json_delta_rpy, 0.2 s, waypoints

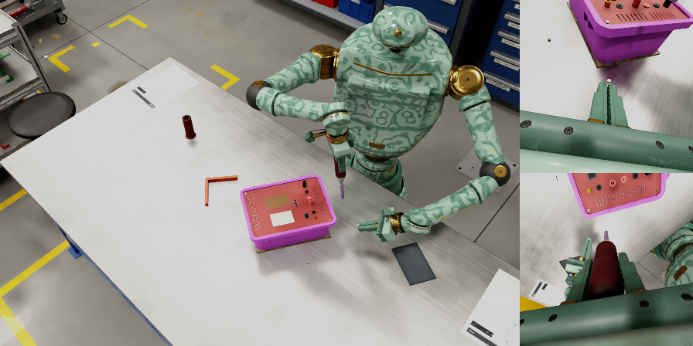R 434 -94 340, -1 13 -99, -88 -48 -6, 35. L 480 13 84, 0 -84 -54, -100 0 0, 2. Base. Camera 1463 47 1521, -60 -24 -76, -31 95 -6

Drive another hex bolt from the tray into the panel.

{"right": {"position": {"x": 27.1, "y": 28.6, "z": -13.6}, "rotation": {"roll": 2.4, "pitch": -2.7, "yaw": 12.7}, "grip": 0.20}, "left": {"position": {"x": -0.2, "y": 0.0, "z": 0.1}, "grip": 0.00}}
